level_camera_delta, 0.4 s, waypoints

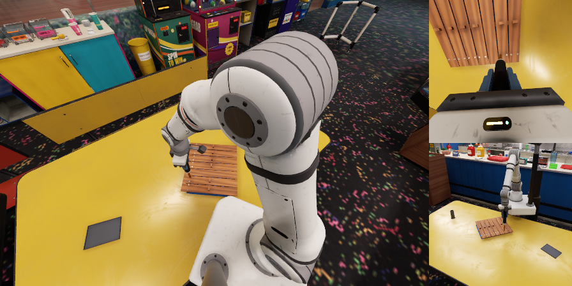R -131 590 299, 0 100 0, -8 0 -100, 29. Base. Head 22 55. Camera 785, 0 82 57, 100 0 0

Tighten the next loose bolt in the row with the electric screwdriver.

R500505500500500500471 B500500500 E500500
